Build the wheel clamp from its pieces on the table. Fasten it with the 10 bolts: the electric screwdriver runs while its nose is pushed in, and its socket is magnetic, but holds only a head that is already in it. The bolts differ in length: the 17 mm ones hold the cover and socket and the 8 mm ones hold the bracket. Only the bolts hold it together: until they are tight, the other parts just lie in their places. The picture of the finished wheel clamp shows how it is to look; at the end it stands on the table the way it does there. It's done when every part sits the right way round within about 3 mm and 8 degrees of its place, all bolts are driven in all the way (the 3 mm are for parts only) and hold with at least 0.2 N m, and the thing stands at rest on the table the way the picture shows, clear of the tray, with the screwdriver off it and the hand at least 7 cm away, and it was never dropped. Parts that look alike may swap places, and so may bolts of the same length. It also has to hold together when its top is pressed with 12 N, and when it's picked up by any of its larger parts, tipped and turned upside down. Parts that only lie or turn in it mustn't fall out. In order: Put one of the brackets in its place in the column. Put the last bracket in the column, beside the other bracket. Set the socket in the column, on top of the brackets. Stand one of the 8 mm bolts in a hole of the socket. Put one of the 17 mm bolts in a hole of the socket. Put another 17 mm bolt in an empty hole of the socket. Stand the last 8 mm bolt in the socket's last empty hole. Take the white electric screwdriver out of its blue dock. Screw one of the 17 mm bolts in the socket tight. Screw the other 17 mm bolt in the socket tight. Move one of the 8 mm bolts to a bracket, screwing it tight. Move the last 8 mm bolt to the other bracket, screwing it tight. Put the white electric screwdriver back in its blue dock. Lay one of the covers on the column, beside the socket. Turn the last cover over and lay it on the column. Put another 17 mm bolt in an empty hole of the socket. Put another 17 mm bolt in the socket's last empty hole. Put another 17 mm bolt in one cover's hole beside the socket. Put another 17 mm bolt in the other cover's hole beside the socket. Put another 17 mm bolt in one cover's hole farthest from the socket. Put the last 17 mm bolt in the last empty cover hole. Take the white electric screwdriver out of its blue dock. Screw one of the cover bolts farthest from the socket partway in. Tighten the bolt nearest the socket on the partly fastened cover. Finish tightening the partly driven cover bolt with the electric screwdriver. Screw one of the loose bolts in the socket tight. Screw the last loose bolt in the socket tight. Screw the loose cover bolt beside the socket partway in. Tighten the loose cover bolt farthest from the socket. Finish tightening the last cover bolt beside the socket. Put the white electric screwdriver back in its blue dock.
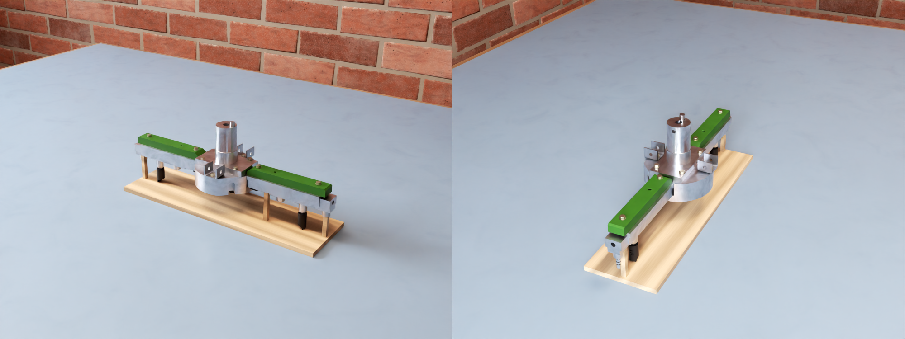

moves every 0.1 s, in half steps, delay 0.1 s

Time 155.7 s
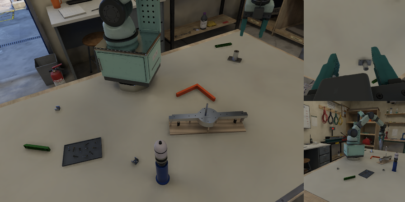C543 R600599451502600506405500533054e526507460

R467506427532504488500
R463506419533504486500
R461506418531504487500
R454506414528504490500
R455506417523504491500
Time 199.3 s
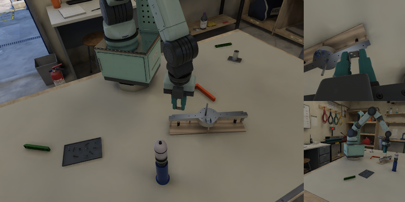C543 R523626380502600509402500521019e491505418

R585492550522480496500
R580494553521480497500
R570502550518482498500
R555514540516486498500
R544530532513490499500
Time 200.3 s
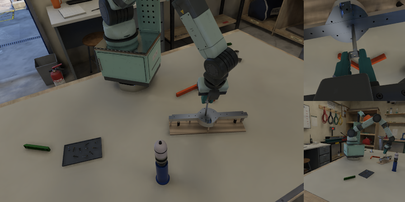C543 R550639398500594533400500499019e506522411

R497536501
R500526500
R502516501
R500508500
R500504500
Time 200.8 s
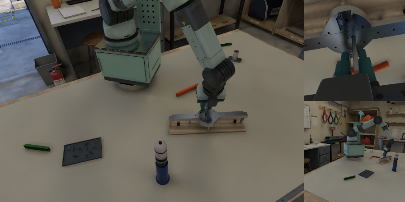C543 R550646398500594533400500499019e508527408

hold
hold
R500500500
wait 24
R498504503
R498506503499500497500
hold
R499502502
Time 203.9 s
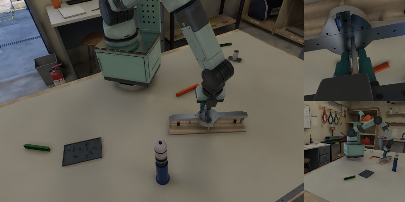C543 R549647398501595533400501499019e508528408

R499504502
hold
R500504500
hold
hold
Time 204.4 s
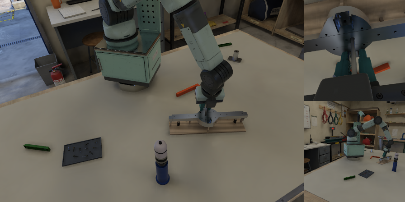C543 R549648398501595533400501499019e508528408

hold
R500502500
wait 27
R500502500500500500514
R500502500500500500505
hold
hold
hold
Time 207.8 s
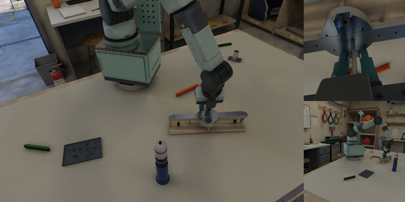C543 R549648398501595533400501499024e508528408

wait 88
R500496500
R501490498
R501476498
R501464498
R506452502
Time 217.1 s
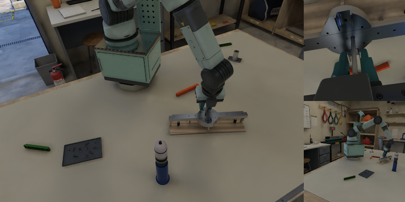C543 R549646398501595533400501499024e507526408

R512446508500500500514
R524450521
R537460535
R550478548502500501500
R561490560
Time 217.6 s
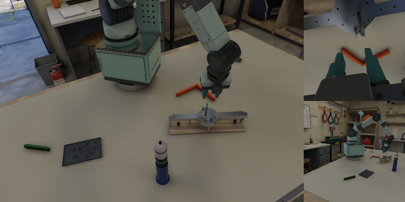C543 R554633402501595532400502499038e507518415

R567502569
R571508574
R569510577
R564510577
R564510581
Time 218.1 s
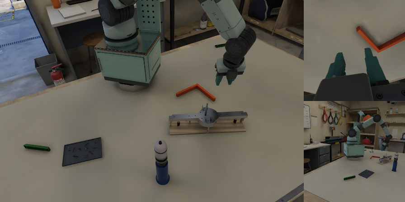C543 R572633421501594533400501499038e519520423

R563510586500502500500
R559508588
R557508591
R554508589
R552508588
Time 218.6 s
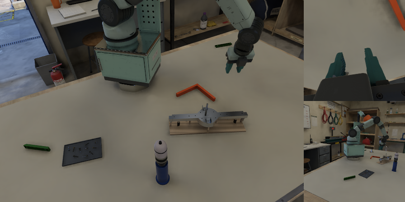C543 R588636445501594533400501500038e531523436

R552506591
R552508591
R550506594502500501500
R546506596
R544504599
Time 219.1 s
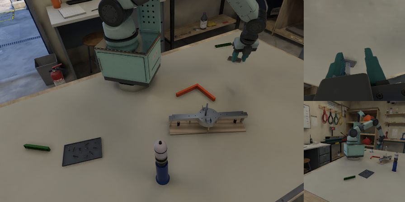C543 R602638470500594533400500500038e540529450

R539504593
R533506594
R527512595500502500500
R522516582e516528544
R519522573e515534527
